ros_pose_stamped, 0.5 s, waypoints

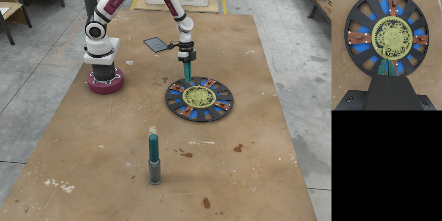R 392 2 811, 12 -28 -95, -52 -83 18, 6. Camera 385 -996 1563, -7 72 -69, 100 10 0
pose: {position: {x: 0.3920, y: 0.0016, z: 0.8111}, orientation: {x: 0.952, y: -0.261, z: 0.099, w: 0.122}}
gripper: {position: 0.0060}

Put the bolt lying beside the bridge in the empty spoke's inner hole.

pose: {position: {x: 0.3930, y: -0.0367, z: 0.8132}, orientation: {x: 0.959, y: 0.060, z: 0.066, w: 0.269}}
gripper: {position: 0.0001}
